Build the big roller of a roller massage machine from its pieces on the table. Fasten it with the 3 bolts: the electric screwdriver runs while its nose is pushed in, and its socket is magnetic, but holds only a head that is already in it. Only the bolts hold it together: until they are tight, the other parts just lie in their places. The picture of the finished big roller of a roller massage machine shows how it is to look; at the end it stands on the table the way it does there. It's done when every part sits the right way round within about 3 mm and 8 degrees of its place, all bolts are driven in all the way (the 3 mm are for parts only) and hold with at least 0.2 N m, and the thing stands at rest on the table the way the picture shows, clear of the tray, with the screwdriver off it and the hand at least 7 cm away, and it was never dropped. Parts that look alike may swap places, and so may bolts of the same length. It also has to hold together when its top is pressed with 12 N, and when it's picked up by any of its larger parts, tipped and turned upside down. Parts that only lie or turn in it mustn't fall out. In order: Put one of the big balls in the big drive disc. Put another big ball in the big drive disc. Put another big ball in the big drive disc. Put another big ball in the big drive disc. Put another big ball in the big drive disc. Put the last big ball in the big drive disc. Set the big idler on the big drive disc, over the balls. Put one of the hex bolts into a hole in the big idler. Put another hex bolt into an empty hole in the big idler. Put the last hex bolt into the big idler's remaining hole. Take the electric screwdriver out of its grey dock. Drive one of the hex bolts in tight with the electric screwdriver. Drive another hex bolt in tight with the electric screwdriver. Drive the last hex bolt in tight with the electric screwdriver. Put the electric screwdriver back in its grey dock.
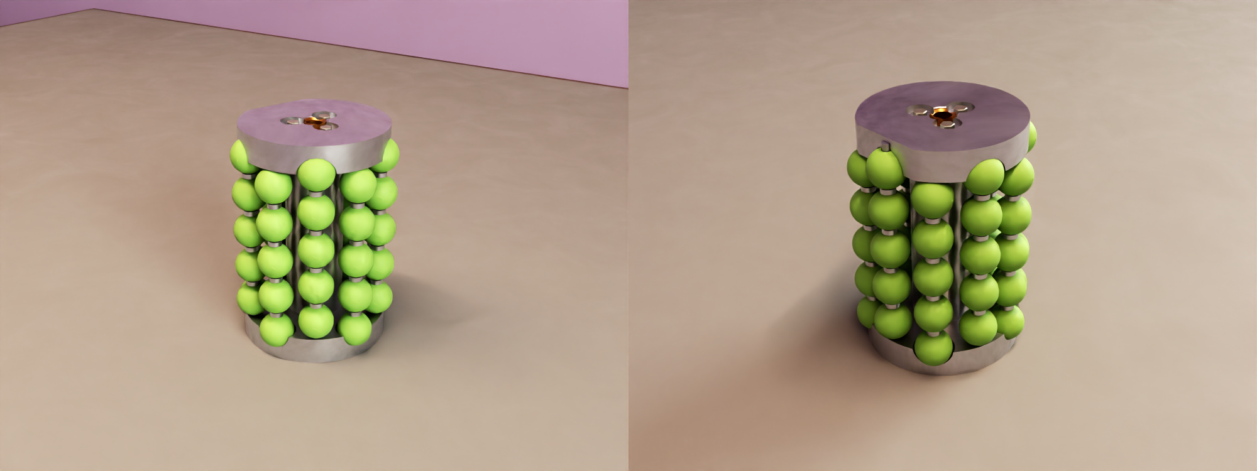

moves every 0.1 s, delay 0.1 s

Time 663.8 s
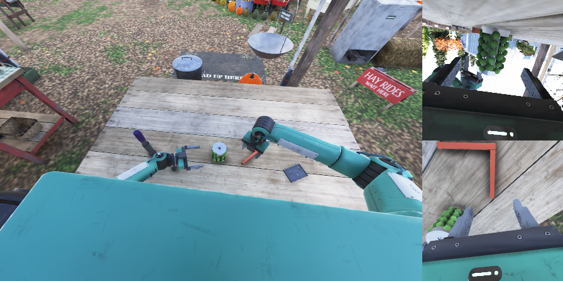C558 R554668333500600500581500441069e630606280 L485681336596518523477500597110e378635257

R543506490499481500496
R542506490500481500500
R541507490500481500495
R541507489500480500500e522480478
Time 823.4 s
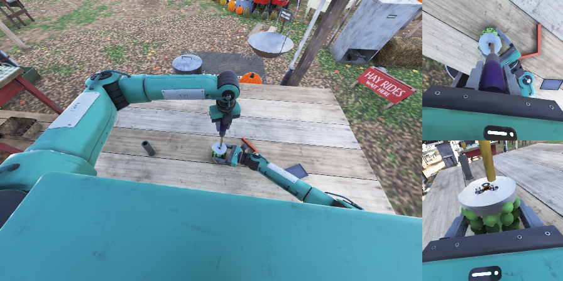C559 R505681343409518538538500592083e611637255 L511628343500600500597500524034e418575339

hold
hold
hold
hold
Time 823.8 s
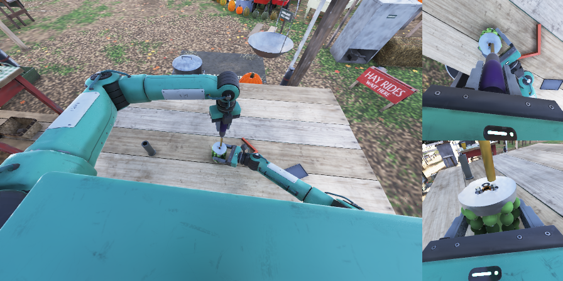C559 R505681343409518538538500592083e611637255 L511628343500600500597500524034e418575339

hold
hold
hold
hold
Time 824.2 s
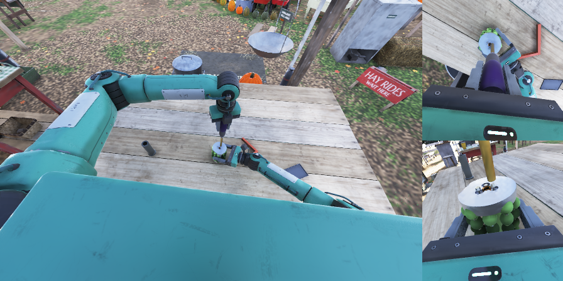C559 R505681343409518538538500592083e611637255 L511628343500600500597500524034e418575339

hold
hold
hold
hold
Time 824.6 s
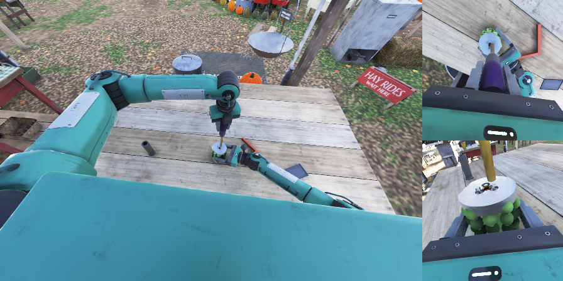C559 R505681343409518538538500592083e611637255 L511628343500600500597500524034e418575339

hold
hold
hold
hold
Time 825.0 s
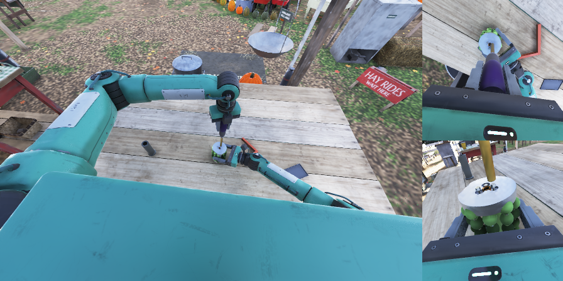C559 R505681343409518538538500592083e611637255 L511628343500600500597500524034e418575339

L499499499
L500501498
L500502498
L500502498
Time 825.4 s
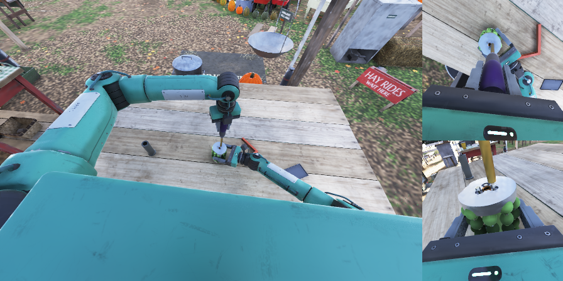C559 R505681343409518538538500592083e611637255 L511629343500600500597500524034e418576339

L499502499
L499502499
L499503499
hold
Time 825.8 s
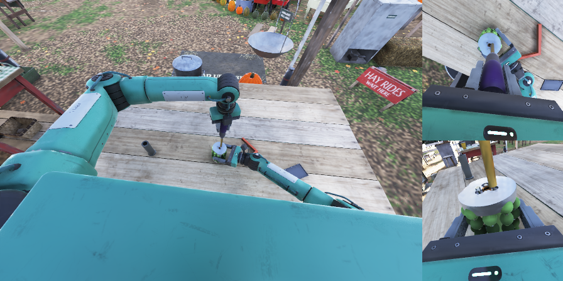C559 R505681343409518538538500592083e611637255 L511630343500600500597500524034e418576339

L499501498
L499502498
hold
L499502499
L499503499
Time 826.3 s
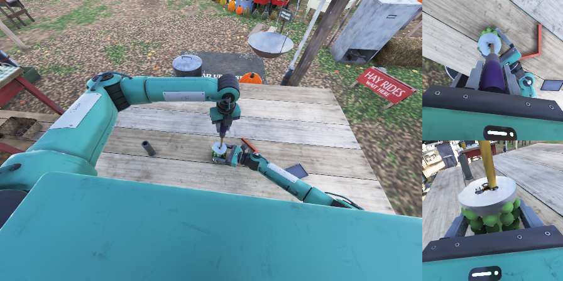C559 R505681343409518538539500592083e611637255 L511630343500600501597500524034e418576339

hold
hold
hold
hold
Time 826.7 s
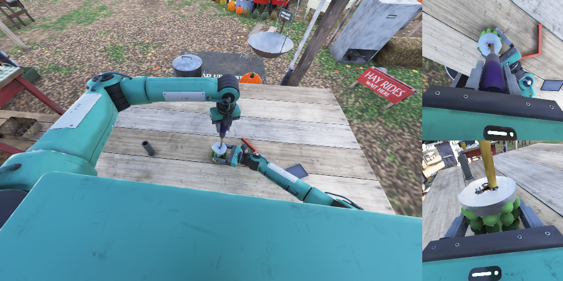C559 R505681343409518538539500592083e611637255 L511630343500600500597500524034e418576339

L499502498
L499503498
hold
hold
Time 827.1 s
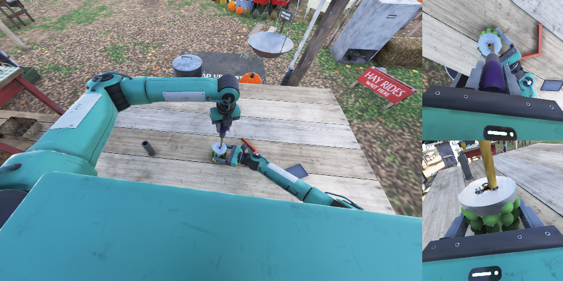C559 R505681343409518538539500592083e611637255 L511630343500600501597500524034e418577339

hold
hold
L499503499
hold
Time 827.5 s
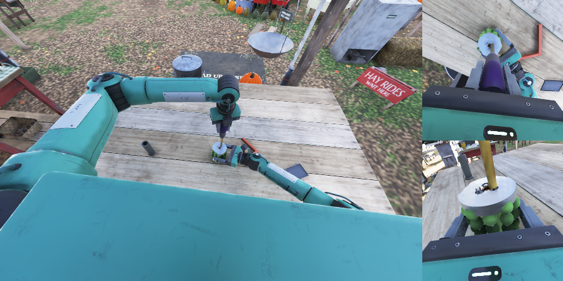C559 R505681343409518538539500592083e611637255 L511630343500600501597500524034e418577339

hold
hold
hold
hold
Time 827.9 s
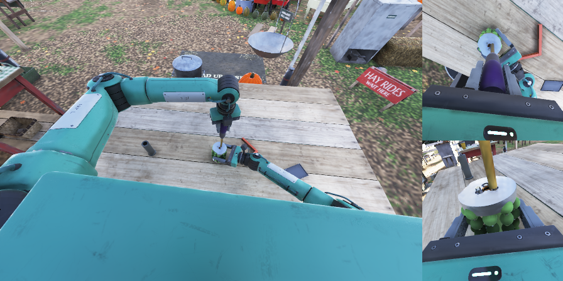C558 R505681343409518538539500592083e611637255 L511631343500600500597500524034e419577339

L499503498
hold
hold
hold
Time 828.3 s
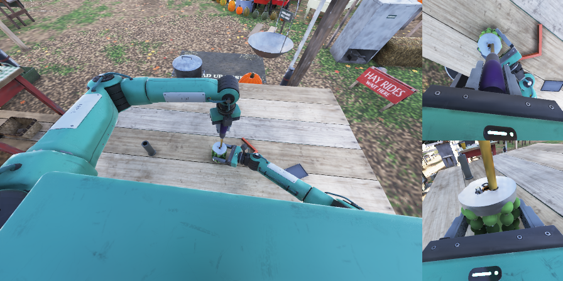C558 R505681343409518538539500592083e611637255 L511631343500600501597500524034e419577339

hold
hold
hold
L499503499
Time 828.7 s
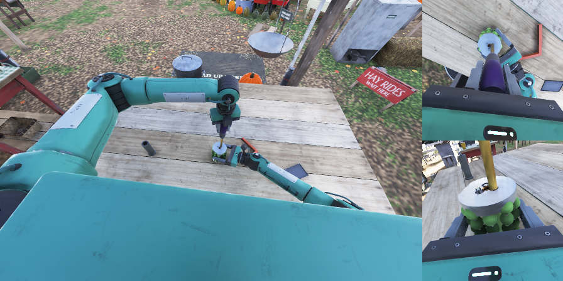C559 R505681343409518538539500592083e611637255 L511631343500600501597500524034e419577339

hold
hold
R498499498
L499503498
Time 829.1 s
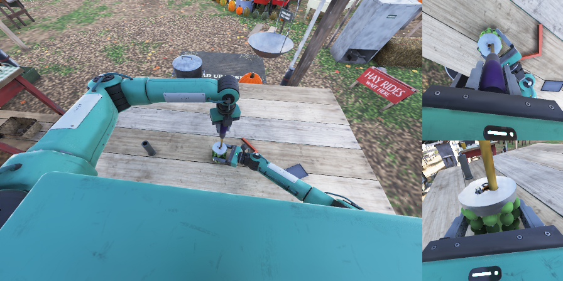C559 R505681343409518538539500592083e611637255 L511631343500600500597500524034e419577339

hold
hold
hold
hold
